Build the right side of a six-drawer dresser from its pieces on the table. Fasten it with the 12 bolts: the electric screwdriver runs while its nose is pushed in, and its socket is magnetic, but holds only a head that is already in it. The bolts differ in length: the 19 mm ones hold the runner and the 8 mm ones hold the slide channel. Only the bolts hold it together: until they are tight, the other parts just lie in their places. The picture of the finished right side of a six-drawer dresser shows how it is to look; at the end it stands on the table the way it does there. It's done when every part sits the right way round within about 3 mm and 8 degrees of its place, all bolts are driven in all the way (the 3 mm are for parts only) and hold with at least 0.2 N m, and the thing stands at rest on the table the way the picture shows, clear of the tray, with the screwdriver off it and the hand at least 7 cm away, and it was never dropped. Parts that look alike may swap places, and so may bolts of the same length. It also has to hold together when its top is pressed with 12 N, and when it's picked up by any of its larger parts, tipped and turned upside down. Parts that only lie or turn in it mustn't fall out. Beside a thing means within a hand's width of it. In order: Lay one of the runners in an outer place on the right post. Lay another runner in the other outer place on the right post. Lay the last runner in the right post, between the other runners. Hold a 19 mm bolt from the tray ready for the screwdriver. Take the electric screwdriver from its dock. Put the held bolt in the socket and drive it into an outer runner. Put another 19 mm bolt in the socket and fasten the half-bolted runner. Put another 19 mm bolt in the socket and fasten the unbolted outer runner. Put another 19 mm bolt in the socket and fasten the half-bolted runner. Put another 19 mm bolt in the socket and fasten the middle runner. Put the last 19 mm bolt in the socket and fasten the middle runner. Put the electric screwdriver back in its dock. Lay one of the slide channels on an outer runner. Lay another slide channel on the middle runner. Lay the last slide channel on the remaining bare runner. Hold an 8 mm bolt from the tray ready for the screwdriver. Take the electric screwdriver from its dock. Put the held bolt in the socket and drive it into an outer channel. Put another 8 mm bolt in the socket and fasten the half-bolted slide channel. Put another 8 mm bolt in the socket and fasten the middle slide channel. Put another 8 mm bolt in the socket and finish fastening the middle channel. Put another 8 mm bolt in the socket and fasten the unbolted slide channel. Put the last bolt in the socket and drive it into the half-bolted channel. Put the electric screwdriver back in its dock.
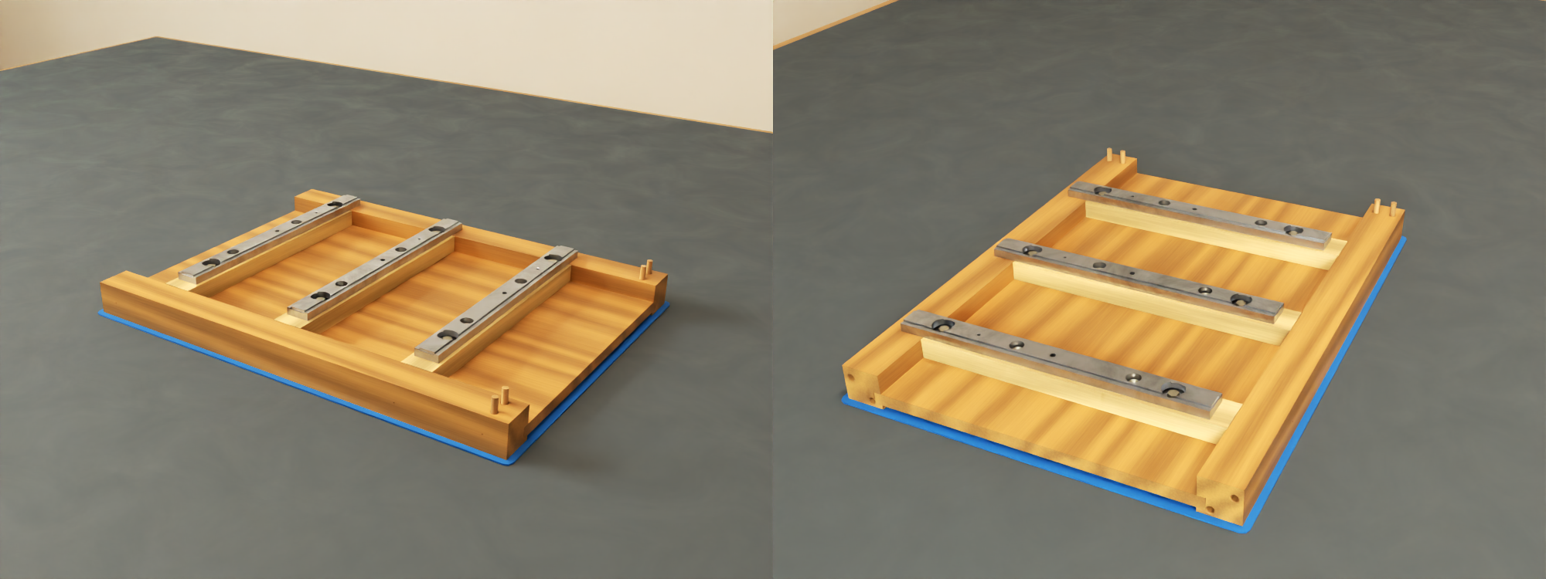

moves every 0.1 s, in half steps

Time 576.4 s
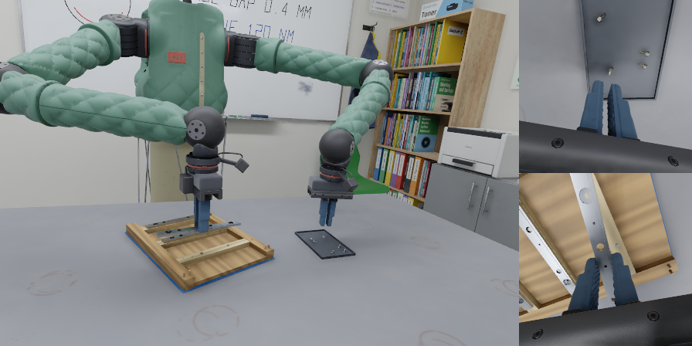C513 R479572412500600500553500415016e356504443 L554581453499600504400499490007e606473554

R562532528500466500500
R528540513499484498500
R502536504499496498500
hold
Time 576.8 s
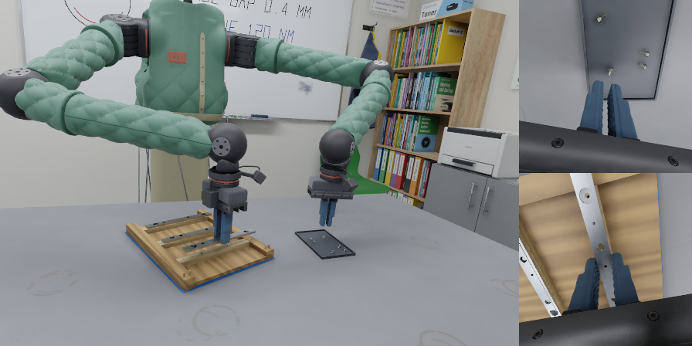C513 R488580415500600501566501425016e365507444 L554581453499600504400499490007e606472554

R496500502
hold
hold
hold
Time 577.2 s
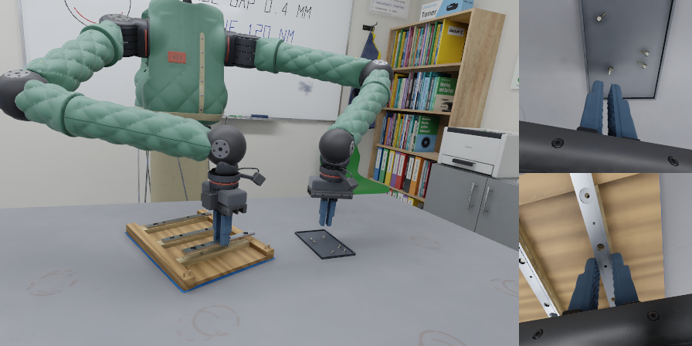C513 R488581415500600500566500424016e365507444 L554581453499600504400499490007e606473554

R498496501 L498496501
hold
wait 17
R498498501
R496502502
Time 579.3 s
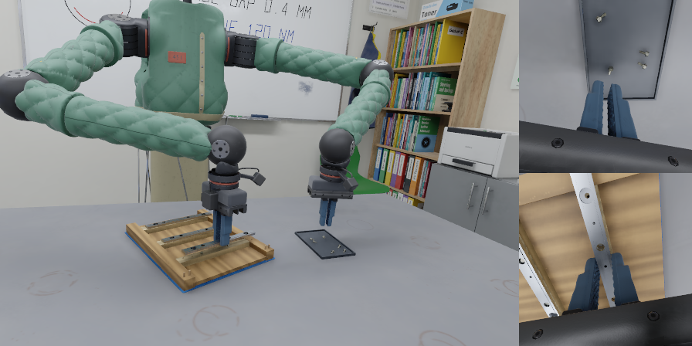C513 R488581415500600500565500424016e365507444 L554581453499600504400499490007e606472554

R496508502
R496510502
R498508501
R499506503
